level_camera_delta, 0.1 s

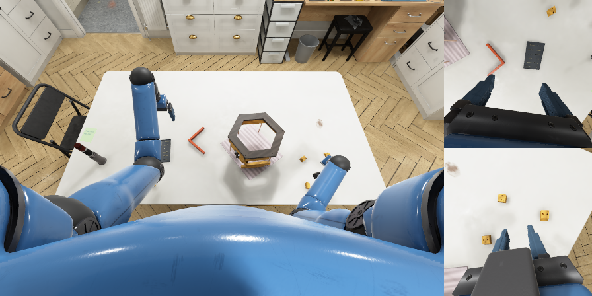R 552 871 316, 38 88 28, 62 -1 -79, 40. L -274 674 484, 0 100 -1, -100 0 0, 94. Base. Head 0 64. Camera 975, 0 90 44, 100 0 0

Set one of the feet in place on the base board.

R539523479502511498500 L500500500 E501500
